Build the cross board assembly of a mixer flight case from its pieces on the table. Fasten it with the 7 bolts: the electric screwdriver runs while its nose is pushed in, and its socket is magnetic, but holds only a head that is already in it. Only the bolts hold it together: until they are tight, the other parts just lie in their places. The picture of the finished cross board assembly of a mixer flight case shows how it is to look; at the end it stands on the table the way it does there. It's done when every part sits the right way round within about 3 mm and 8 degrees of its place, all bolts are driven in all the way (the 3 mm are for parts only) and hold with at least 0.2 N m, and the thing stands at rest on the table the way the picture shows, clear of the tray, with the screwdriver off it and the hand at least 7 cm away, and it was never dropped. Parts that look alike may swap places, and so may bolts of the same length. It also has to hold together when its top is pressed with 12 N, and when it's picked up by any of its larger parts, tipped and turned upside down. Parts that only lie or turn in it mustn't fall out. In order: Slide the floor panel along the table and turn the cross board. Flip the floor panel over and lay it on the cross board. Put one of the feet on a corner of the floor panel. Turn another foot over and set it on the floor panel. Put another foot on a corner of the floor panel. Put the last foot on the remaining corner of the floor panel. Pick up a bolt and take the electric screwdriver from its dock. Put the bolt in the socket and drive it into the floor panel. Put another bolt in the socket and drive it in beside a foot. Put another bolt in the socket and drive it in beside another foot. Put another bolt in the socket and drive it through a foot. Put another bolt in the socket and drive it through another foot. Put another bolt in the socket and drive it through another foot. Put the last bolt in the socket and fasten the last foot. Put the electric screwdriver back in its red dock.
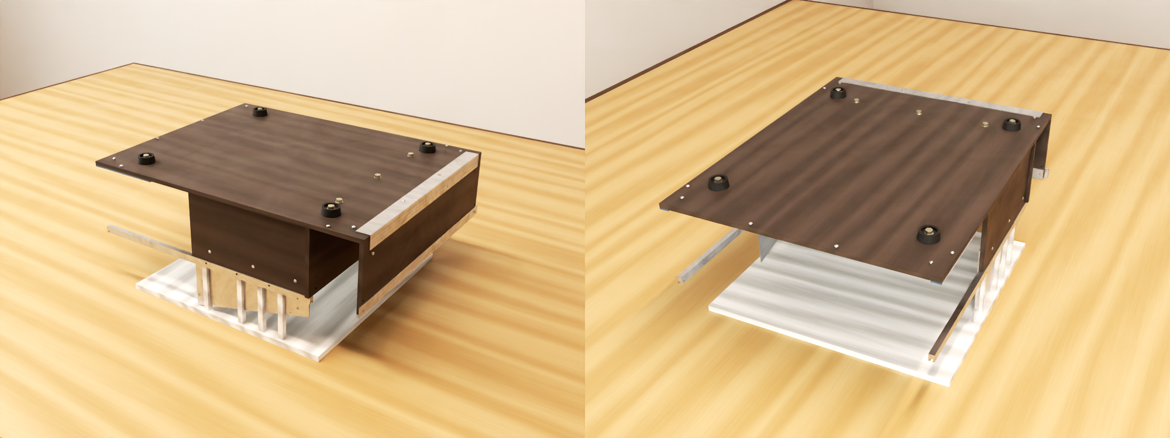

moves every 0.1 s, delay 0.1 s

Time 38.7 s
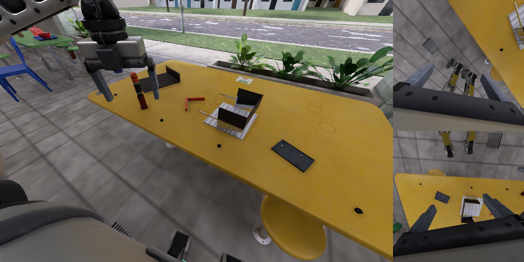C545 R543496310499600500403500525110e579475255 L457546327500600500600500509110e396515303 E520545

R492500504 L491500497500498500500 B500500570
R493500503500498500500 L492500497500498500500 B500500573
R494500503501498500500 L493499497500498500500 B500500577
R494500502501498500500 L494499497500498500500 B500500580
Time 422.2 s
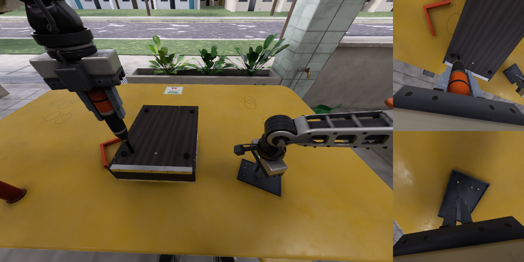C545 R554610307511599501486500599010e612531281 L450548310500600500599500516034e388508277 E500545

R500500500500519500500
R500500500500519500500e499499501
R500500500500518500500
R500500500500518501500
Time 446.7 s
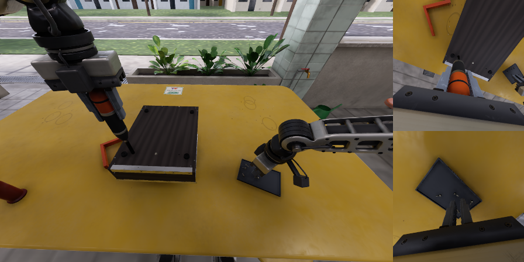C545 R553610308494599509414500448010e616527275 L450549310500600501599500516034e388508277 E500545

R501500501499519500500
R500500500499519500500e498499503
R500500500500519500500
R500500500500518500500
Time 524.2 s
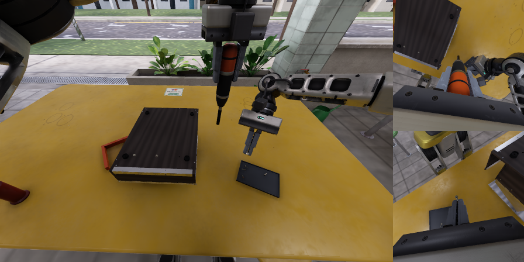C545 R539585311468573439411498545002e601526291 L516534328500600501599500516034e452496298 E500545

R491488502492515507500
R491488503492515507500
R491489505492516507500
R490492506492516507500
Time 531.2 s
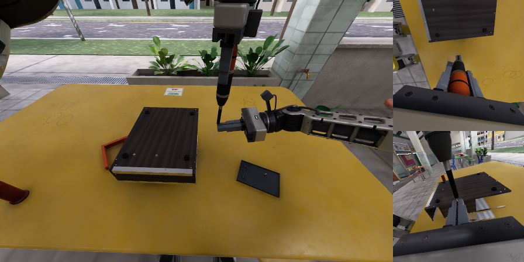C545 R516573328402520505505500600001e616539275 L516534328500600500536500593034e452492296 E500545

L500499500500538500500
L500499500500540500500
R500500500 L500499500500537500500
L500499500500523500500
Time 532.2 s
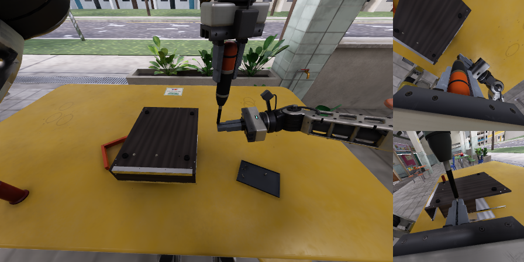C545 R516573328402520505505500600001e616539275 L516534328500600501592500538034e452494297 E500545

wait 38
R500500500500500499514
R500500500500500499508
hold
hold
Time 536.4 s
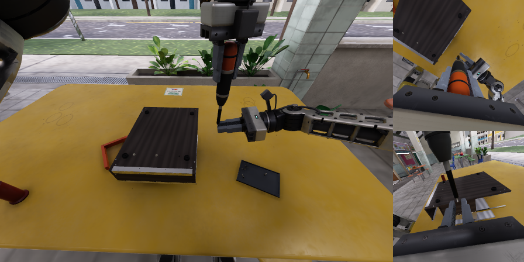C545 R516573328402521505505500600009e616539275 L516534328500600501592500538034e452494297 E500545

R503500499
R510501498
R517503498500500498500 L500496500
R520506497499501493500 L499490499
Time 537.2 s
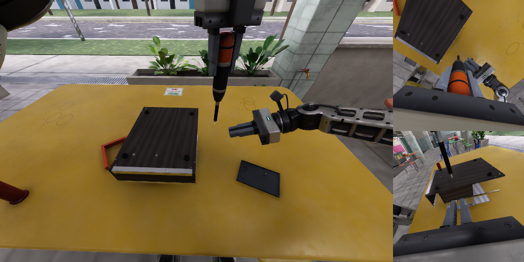C545 R527578325408540507508501600009e620534269 L512529326500600501594500535034e449492296 E500545

R517514495498503482497 L464499479500507500500
R516516495498504481500 L464509479500507500500
R514516496498504481500 L467517480499507500500
R513517496498503482500e496487504 L470523481499507501500
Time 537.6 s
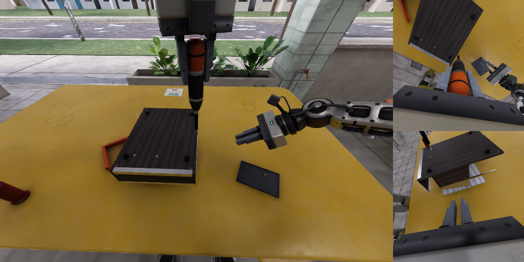C545 R534585323423563510514501599011e621526267 L497531317501600502597499526034e431492296 E500545

R512518497497503482500e495492506 L474524484499506501500e469512494
R511519496497503481500e494496509 L479522488500505500500
R511520496496503481500e494498511 L486517492500504500500
R511520496496504482500e492500513 L493515495
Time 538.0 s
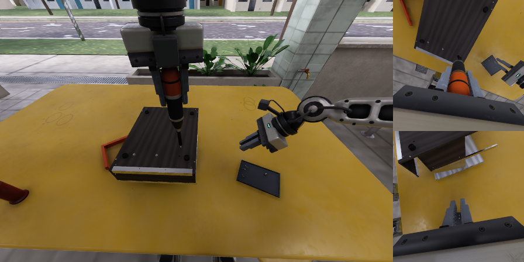C545 R539592322444582510518500598011e619521269 L487540311501600501598499517034e418496294 E500545

R511520497496504482500e490499515 L497510498
R511519496495503482500e489501516 L499504499
R511518496495503482500
R512518496495504482500
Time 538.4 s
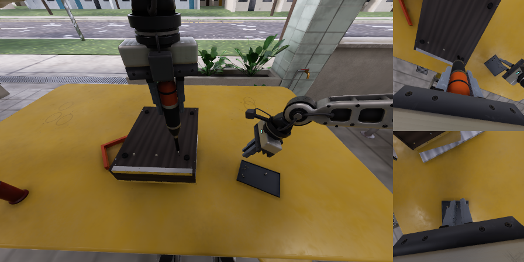C545 R543600320468594506523502597011e615521275 L485544310500600501599500516034e415498294 E500545

R512518496496504482500
R511518496496503482500e483503520
R511516496496503484500
R510513497496503486500
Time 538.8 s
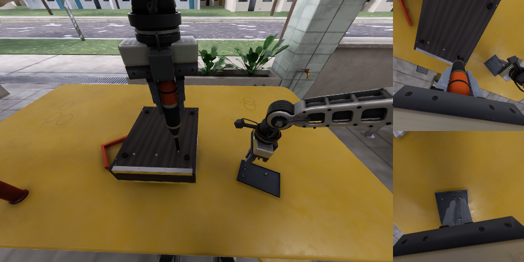C545 R548608319494600501529501596011e608520284 L485544310500600501599500516034e415498294 E500545

R507510498497502489500
R505507498498501492500
R503504498499501495500
hold
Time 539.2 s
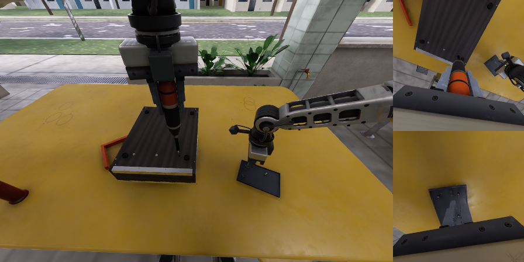C545 R551612318509600497532500595011e602521289 L485544310500600501599500516034e415498294 E500545

L500499500
R500500500
hold
hold
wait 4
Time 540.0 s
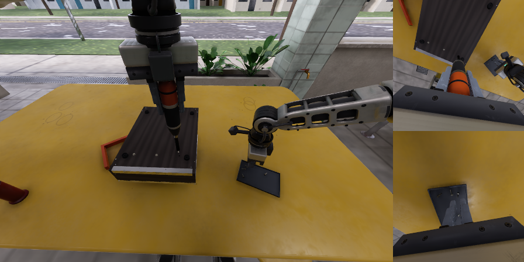C545 R551612317510599497532500595011e601521290 L485544310500600501599500516034e415499294 E500545

hold
hold
hold
hold
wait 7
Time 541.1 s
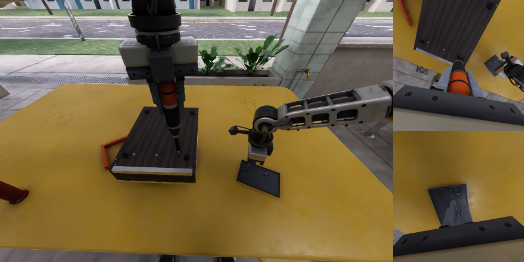C545 R551612317510599497532500595011e601521290 L485544310500600501599500516034e415498294 E500545

hold
hold
hold
hold
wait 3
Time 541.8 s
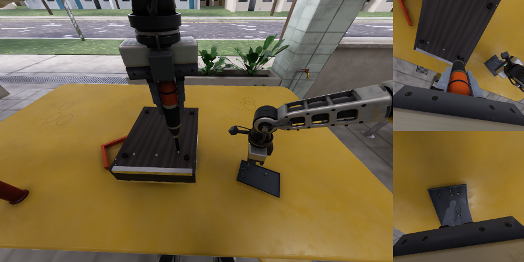C545 R551612317510599497532500595011e601521290 L485544310500600501599500516034e415498294 E500545

hold
hold
hold
hold
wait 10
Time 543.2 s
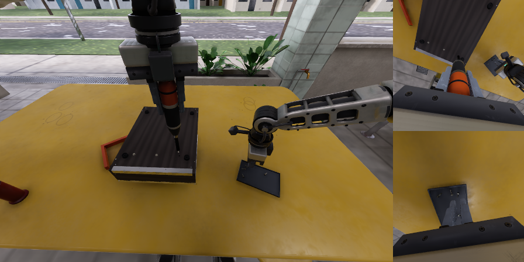C545 R551612317510599497532500595011e601521290 L485544310500600501599500516034e415498294 E500545

hold
hold
hold
hold
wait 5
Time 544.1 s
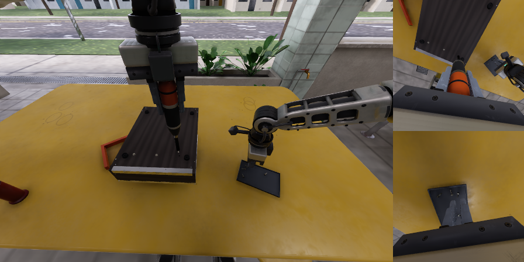C545 R551612317510599497532500595011e601521290 L485544310500600501599500516034e415498294 E500545

hold
hold
hold
hold
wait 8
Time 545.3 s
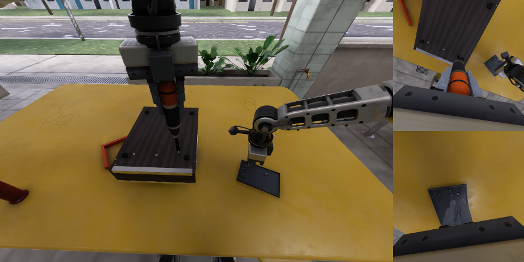C545 R551612317510599497532500595011e601521290 L485544310500600501599500516034e415498294 E500545

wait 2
L501501499
L501503498
L501504498
L500504498
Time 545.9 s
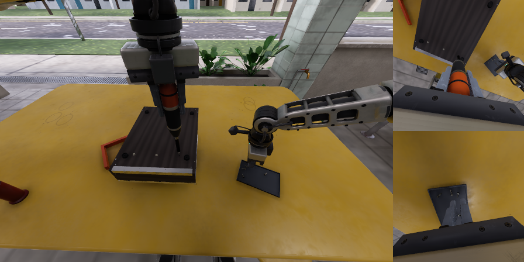C545 R551612317510599497532500595011e601521290 L486545309500600501599500516034e415499294 E500545

L500503498
L500502498
L500501499
L500501499
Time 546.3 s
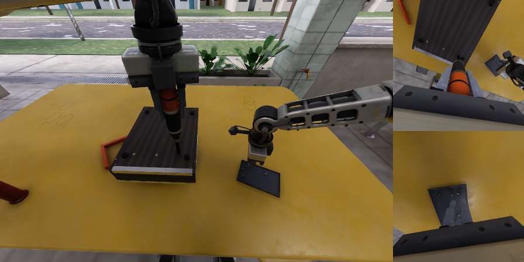C545 R551612317510599497532500595011e601521290 L486547308500600501599500516034e415499294 E500545

L500501500
L500501500
L501501500
L501501499
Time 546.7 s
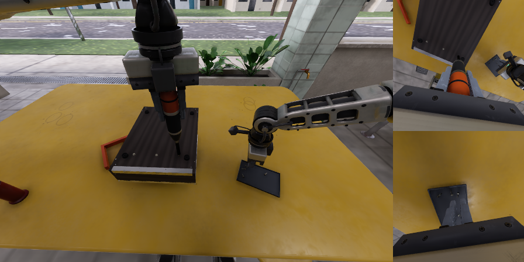C545 R551612317510599497532500595011e601521290 L486548308500600501599500516034e415500294 E500545

L500501499
L500502500
L500502500
L500502500
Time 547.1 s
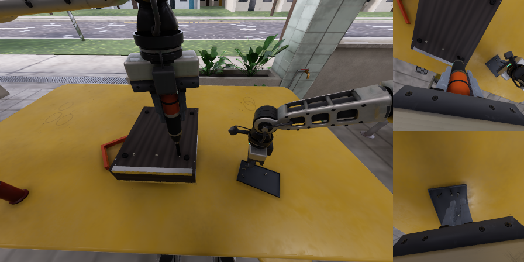C545 R551612317510599497532500595011e601521290 L486549308500600501599500516034e415500294 E500545

L500499500
hold
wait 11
R500501500499501498500 L500500499
R500503500498502496500e495506505 L500501500
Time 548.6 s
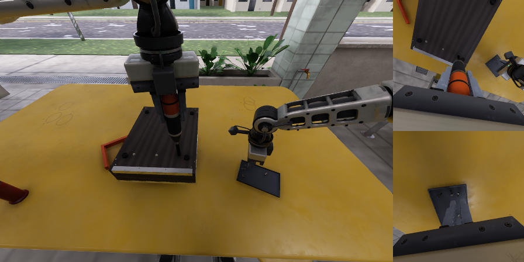C545 R551612317510599497532500595011e601521290 L486549308500600501599500516034e415501294 E500545

R500504499497504493500e492511507 L500503500
R501506499497505491500 L500504500
R501505499497505491500 L500503499
R501505499497504492500 L501503499
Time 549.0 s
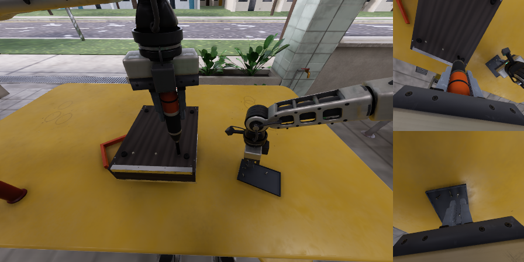C545 R552613317520598492538500593011e597523293 L486548308500600501599500516034e415500294 E500545

R501507499497503494500
R501508500498502496500 L501504501
R500508500499501498500
R500507499 L499503500
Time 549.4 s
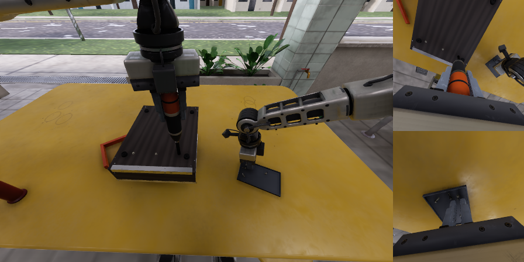C545 R552616317528595487542500591011e592524297 L486548309500600501599500517034e415500295 E500545

R500505499
L500503499
hold
hold
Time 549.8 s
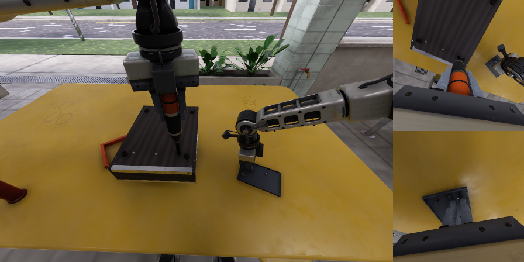C545 R552617317528595487542500591011e591525298 L486548308500600501599500517034e415500295 E500545

R500502500500500500489
hold
L501504500
hold
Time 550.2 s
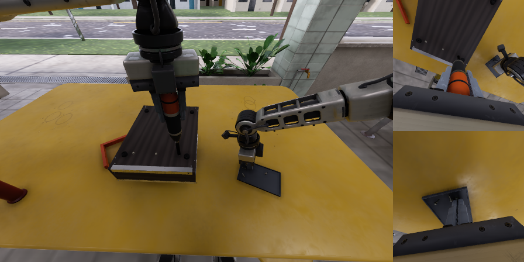C545 R552617317528595487542500591002e591525298 L486548308500600501599500517034e415500295 E500545

hold
hold
hold
hold
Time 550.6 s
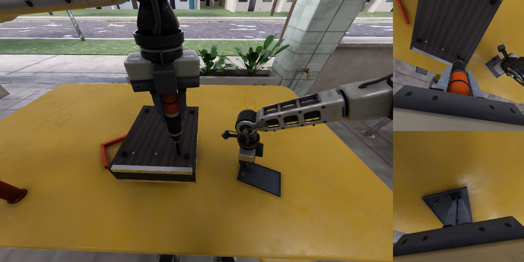C545 R552617317528595487542500591002e591525298 L486548308500600502599500517034e415500295 E500545

hold
hold
hold
hold
